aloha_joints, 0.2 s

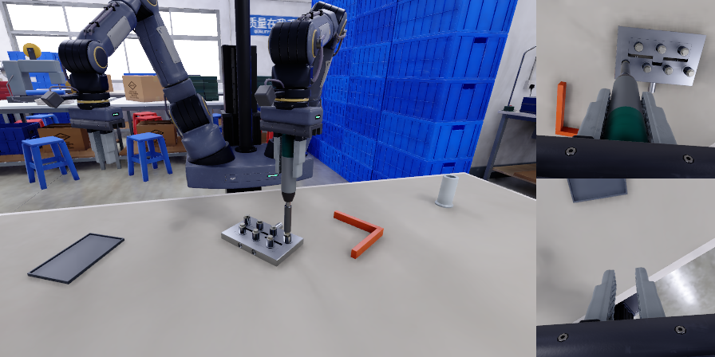R joints 2 3 -24 111 -20 60 13, 332 -400 174, 0 -1 -100, -50 -87 1, 20. L joints -27 51 1 62 -19 77 -18, 552 -5 190, 1 -1 -100, -78 -62 0, 31. Torso joints 449. Base. Camera 1046 -164 369, -91 22 -36, 23 97 0
[-0.463, 0.885, 0.025, 1.082, -0.337, 1.344, -0.315, 0.28, 0.039, 0.047, -0.423, 1.930, -0.345, 1.041, 0.223, 0.18, 0.449, 0.000, 0.000, 0.000]

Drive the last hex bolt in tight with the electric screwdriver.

[-0.461, 0.888, 0.024, 1.090, -0.338, 1.340, -0.314, 0.00, 0.039, 0.045, -0.423, 1.929, -0.346, 1.042, 0.223, 0.18, 0.449, 0.000, 0.000, 0.000]
